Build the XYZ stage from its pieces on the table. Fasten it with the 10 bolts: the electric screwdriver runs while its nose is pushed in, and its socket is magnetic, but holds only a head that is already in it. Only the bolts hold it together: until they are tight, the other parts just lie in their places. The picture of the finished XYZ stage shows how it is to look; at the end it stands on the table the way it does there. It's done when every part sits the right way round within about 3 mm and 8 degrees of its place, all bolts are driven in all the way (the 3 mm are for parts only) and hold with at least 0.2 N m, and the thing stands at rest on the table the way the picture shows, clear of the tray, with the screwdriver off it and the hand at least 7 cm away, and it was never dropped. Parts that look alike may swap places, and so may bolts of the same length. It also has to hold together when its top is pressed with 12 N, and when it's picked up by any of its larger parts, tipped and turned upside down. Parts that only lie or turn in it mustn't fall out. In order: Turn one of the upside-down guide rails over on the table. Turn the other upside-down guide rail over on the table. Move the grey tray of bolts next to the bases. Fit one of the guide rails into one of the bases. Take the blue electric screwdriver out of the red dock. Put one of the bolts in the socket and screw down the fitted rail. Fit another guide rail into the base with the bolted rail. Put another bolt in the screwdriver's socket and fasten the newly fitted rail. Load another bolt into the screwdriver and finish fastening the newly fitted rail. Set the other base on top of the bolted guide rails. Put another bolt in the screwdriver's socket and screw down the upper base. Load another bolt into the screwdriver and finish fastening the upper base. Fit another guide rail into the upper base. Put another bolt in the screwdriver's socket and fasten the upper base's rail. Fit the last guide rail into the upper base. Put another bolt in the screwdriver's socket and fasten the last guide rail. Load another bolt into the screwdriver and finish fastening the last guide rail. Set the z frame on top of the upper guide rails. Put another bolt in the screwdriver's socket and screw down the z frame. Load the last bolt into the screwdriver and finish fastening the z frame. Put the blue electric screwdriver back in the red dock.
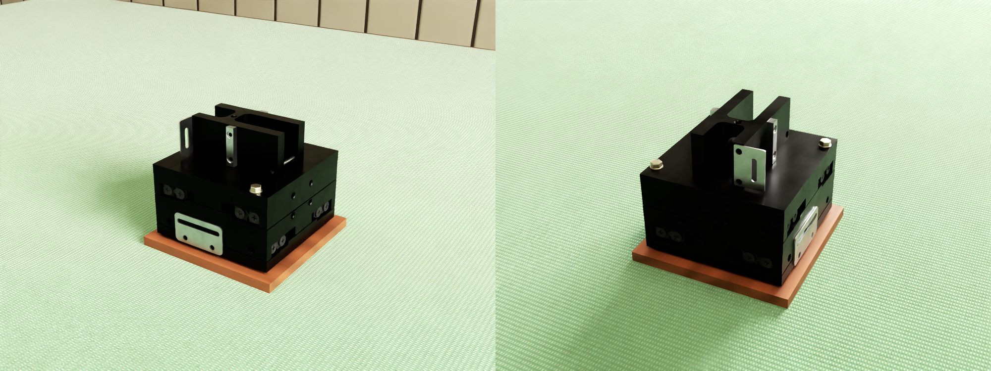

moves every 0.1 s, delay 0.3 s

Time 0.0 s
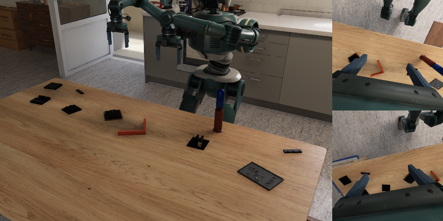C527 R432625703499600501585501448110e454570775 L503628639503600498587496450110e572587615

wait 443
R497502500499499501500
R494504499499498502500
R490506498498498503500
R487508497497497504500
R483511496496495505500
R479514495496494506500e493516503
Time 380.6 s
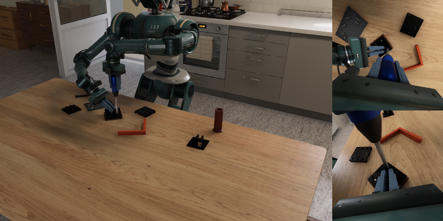C527 R431690624572561468459501409009e373650717 L436658624503600497583496444035e506596599

L500505500
L500505500500501500500
hold
L501505499
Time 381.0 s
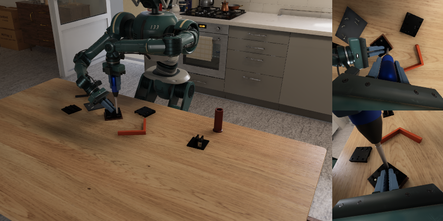C527 R431690624572561468459501409009e373650717 L436658624503600497582496443035e506596599

hold
L501506500500501500500
hold
L500505500500501500500
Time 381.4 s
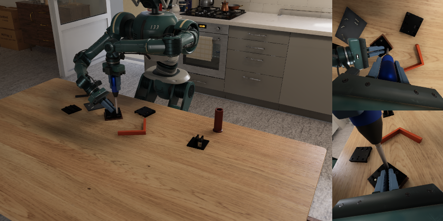C527 R431690624572561468459501409009e373650717 L436658624503600497582496442035e506596599

hold
hold
L500505500500501500500
L500506500
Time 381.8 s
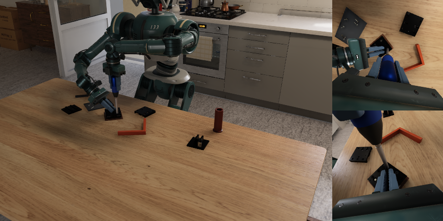C527 R431690624572561468459501409009e373650717 L436659624503600497581496441035e506596599

hold
hold
hold
hold
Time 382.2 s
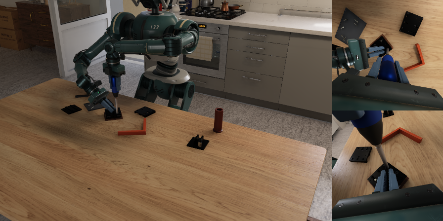C527 R431690624572561468459501409009e373650717 L436659624503600497580496441035e506596599

hold
hold
hold
L501505499501501500500
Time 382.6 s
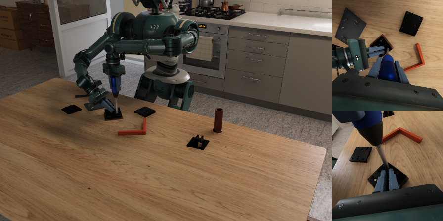C527 R431690624572561468459501409009e373650717 L436659624503600497580496441035e506596599

hold
L501506500500501500500
hold
L500505500500501500500
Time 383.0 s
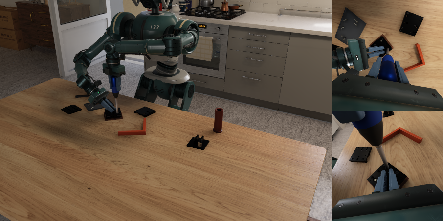C527 R431690624572561468459501409009e373650717 L436659624503600497580496440035e506597599

hold
hold
L500506500500501500500
hold
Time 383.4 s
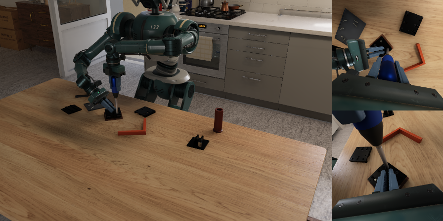C527 R431690624572561468459501409009e373650717 L436659624503600497579496439035e506597599

hold
L501505500500501500500
hold
hold
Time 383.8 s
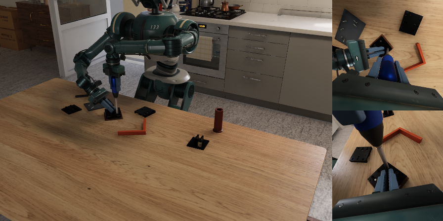C527 R431690624572561468459501409009e373650717 L436659624503600497579496438035e506597599

L500505499501501500500
hold
L500499500500500500500
hold
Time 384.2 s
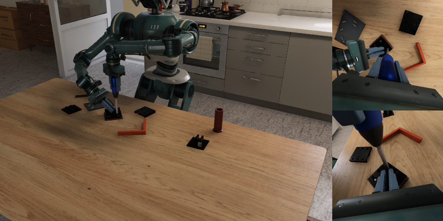C527 R431690624572561468459501409009e373650717 L436660624503600497578496438035e506597599

hold
L500503500
hold
hold
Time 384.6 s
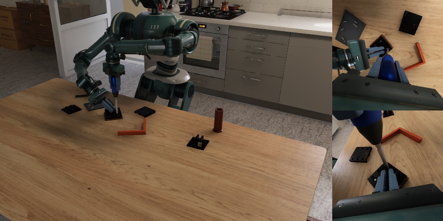C527 R431690624572561468459501409009e373650717 L436659624503600497578496438035e506596599

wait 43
R500501500 L500502500500499500500
L500500500500498500500
R500502500 L500498500500497501500
L500494500500495501500
L501488500501493501500
